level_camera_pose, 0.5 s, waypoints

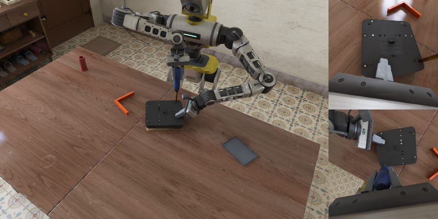R 78 781 1030, 4 96 -26, -99 0 -14, 30. L 84 933 909, -65 74 16, 24 0 97, 0. Base. Camera 1748, 1 70 71, 100 -1 0
R519695507504596474401500486030 L521733477435574516524500597000 B500500500

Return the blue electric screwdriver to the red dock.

R519692507504596474401501486000 L521734477435574516524500597000
